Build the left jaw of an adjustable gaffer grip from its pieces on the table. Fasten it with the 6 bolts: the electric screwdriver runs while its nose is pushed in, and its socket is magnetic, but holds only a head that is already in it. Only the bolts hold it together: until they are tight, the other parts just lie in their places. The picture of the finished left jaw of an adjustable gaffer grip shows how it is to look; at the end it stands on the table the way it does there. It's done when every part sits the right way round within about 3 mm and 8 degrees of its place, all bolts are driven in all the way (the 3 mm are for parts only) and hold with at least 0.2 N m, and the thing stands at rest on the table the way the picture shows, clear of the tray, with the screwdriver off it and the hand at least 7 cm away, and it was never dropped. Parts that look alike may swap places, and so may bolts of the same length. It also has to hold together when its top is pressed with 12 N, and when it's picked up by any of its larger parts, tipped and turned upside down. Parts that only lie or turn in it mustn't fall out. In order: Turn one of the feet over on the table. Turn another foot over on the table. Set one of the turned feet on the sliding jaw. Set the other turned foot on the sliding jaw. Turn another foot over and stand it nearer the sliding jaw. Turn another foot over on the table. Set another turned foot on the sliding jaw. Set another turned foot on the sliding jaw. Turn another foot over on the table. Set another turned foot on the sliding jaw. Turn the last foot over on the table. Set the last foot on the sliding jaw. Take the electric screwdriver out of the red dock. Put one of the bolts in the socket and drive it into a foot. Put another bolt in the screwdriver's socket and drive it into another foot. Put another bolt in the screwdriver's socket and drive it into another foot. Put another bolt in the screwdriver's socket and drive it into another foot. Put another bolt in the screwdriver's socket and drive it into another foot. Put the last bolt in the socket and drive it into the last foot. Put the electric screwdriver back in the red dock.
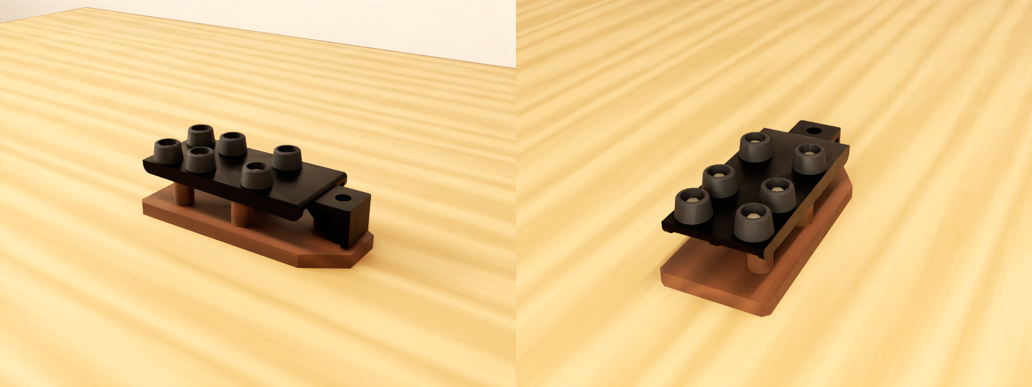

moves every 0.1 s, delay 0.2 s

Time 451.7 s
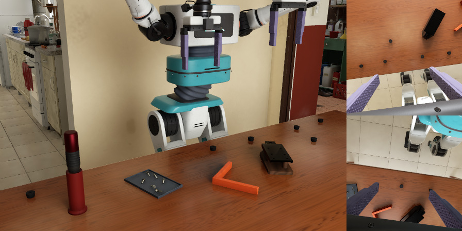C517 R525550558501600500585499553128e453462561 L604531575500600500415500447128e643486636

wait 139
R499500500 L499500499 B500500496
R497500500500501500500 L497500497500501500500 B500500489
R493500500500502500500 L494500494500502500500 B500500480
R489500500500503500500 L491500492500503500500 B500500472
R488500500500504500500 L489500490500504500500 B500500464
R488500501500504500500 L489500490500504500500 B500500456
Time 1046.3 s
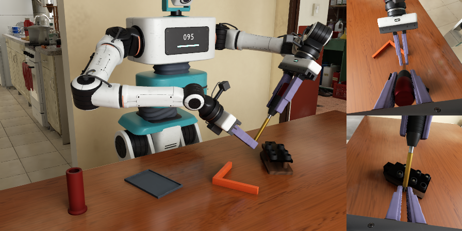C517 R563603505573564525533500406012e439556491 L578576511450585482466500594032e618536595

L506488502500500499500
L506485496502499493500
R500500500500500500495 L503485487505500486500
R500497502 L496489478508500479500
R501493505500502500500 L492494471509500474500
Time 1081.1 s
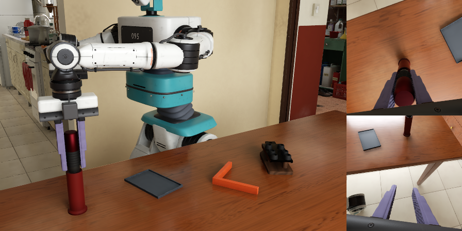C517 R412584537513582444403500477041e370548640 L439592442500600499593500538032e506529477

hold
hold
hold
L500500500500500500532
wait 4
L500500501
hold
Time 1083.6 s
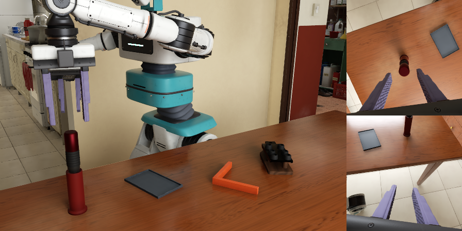C517 R412584537513582444403500477041e370548640 L439563442500600499593500538064e502516479

hold
hold
hold
hold
hold
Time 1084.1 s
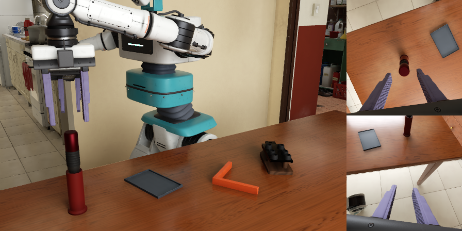C517 R412584537513582444403500477041e370548640 L439563442500600499593500538064e502516479

hold
hold
hold
hold
hold
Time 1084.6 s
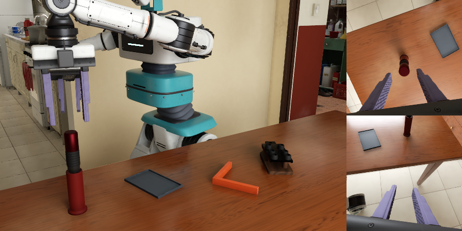C517 R412584537513582444403500477041e370548640 L439563442500600499593500538064e502516479

done
